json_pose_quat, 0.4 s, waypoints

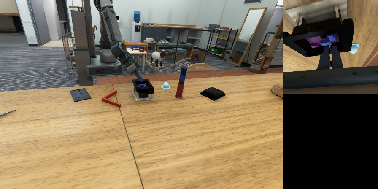R 206 -515 107, 60 -12 -79, 20 98 1, 6. Base. Camera -70 -1334 458, 29 83 -47, 95 -30 6
{"arm": {"position": [0.206, -0.515, 0.107], "rotation": [0.321, 0.098, 0.942, -0.028], "gripper": 0.006}, "base": [0.000, 0.000, 0.000]}

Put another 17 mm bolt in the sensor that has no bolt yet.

{"arm": {"position": [0.210, -0.513, 0.098], "gripper": 0.003}}
